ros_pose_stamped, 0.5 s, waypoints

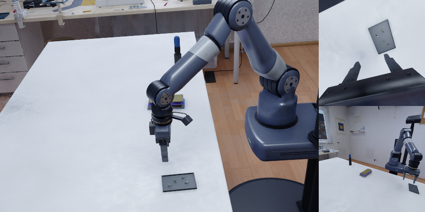R 493 229 96, 0 -1 -100, 4 100 -1, 72. Base. Camera 447 1288 900, 4 -86 -51, -100 -1 -8
pose: {position: {x: 0.4928, y: 0.2294, z: 0.0963}, orientation: {x: -0.022, y: -1.000, z: 0.006, w: 0.002}}
gripper: {position: 0.0725}
base: {forward: 0.0000, left: 0.0000, turn_left: 0.000}

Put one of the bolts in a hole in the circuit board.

pose: {position: {x: 0.4926, y: 0.2290, z: 0.0965}, orientation: {x: -0.022, y: -1.000, z: 0.005, w: 0.002}}
gripper: {position: 0.0719}
base: {forward: -0.0010, left: 0.0767, turn_left: 0.000}
